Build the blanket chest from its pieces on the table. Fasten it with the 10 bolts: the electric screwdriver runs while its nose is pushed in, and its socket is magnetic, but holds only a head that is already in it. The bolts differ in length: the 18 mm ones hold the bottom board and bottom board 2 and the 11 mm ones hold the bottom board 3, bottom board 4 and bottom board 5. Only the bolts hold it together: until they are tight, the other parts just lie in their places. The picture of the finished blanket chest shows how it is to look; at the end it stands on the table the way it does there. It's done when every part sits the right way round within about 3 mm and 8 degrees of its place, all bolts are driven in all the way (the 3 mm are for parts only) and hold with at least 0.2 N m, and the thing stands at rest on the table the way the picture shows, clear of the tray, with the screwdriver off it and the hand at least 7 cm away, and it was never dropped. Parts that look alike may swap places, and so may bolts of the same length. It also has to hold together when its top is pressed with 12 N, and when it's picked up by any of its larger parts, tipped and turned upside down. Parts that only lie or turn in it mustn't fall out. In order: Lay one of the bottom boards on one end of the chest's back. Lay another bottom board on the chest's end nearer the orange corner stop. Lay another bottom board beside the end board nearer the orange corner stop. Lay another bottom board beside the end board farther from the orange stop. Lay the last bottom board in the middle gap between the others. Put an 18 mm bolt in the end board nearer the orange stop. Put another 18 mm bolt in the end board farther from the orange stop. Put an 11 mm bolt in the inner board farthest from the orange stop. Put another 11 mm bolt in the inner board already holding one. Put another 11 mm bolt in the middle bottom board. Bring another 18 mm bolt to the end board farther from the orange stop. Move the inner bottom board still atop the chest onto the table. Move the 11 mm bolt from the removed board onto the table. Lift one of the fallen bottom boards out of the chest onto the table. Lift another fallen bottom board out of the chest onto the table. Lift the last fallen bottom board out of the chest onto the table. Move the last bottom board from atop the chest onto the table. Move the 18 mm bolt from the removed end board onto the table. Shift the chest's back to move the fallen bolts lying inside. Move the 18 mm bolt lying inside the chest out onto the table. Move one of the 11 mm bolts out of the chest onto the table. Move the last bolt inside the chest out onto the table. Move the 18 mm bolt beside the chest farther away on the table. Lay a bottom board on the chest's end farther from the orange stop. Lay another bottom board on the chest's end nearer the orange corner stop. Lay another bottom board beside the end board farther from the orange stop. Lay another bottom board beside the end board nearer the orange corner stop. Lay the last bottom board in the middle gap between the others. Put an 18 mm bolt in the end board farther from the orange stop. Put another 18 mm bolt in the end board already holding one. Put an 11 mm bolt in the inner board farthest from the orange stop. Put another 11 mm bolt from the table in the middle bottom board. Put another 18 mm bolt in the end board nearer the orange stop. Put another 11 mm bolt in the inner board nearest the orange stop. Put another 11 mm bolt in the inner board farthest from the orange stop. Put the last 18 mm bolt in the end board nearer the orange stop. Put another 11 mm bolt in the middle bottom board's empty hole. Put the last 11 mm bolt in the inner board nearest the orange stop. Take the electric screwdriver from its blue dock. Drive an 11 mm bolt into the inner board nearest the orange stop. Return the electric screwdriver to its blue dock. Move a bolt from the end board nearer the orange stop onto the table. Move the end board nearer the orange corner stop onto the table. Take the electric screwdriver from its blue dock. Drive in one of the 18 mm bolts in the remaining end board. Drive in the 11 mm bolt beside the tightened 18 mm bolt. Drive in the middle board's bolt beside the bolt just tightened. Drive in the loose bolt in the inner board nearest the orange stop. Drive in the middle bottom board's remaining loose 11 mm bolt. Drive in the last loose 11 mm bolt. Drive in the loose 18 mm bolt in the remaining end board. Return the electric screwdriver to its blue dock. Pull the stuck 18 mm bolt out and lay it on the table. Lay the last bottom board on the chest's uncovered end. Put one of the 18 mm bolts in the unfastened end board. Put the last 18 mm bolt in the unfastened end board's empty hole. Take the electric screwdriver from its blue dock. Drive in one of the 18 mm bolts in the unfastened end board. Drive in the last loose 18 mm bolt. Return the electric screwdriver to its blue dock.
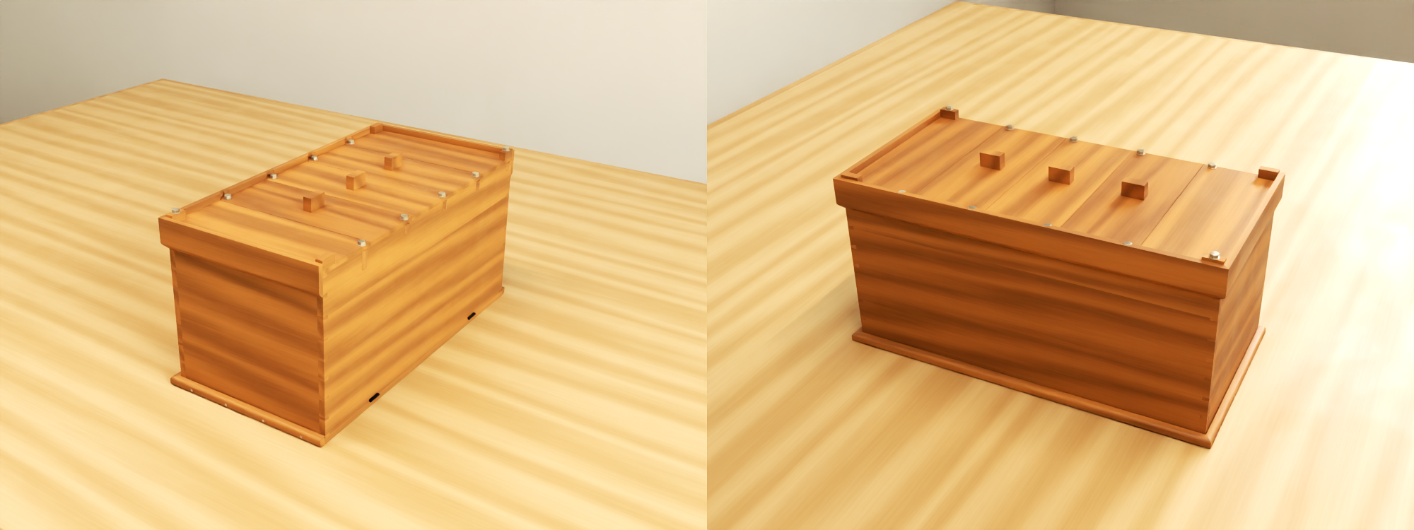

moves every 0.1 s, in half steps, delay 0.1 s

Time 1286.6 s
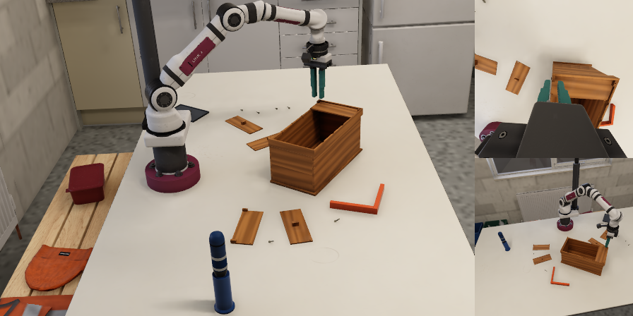C529 R550701698501600500580500440021

R452450432500530502500
R444460419500534502500
R439470411498534502500
R437482407498532502500
R437492407498530502500
